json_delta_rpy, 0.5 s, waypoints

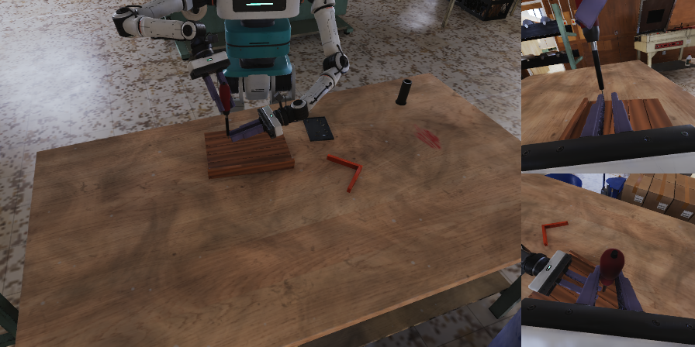R 574 -144 1000, 61 35 -72, 50 -87 0, 29. L 555 -128 859, 25 -95 -20, -97 -25 1, 15. Base. Camera 1592 -123 1693, -71 6 -70, 9 100 0

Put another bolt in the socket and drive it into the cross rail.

{"right": {"position": {"x": 29.2, "y": -66.2, "z": -36.4}, "rotation": {"roll": 0.0, "pitch": -0.4, "yaw": 0.0}, "grip": 0.01}, "left": {"position": {"x": -2.4, "y": -69.4, "z": -27.2}, "rotation": {"roll": 16.4, "pitch": 3.9, "yaw": 0.9}, "grip": 0.06}}
